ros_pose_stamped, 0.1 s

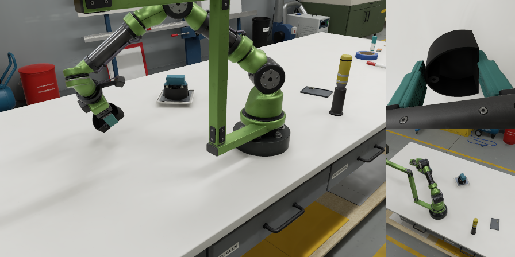R 353 322 841, 43 -51 -75, -85 4 -52, 67. Camera -573 751 1269, 69 -58 -44, -65 -76 -2
pose: {position: {x: 0.3531, y: 0.3218, z: 0.8405}, orientation: {x: -0.594, y: 0.722, z: -0.355, w: 0.004}}
gripper: {position: 0.0670}

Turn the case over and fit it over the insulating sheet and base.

pose: {position: {x: 0.3807, y: 0.2992, z: 0.8422}, orientation: {x: -0.650, y: 0.615, z: -0.438, w: -0.085}}
gripper: {position: 0.0572}
